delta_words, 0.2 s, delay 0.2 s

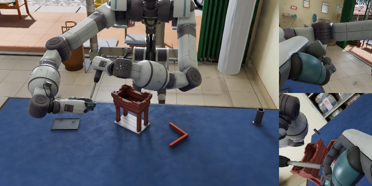R -242 816 1164, 43 35 83, 87 6 -48, 0, tips 25 51 133, 28 66 135, 9 54 86. L -200 739 1357, -10 69 72, 94 30 -16, 0, tips 48 -80 126, 30 -52 80, 7 -50 81. Base. Camera 1803, 0 55 83, 100 0 0

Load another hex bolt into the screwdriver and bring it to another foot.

R down 1 away 3t501502499i501497498m500500500 L up 1 tipaway 0t497491494i502496490m500498495 B500500500
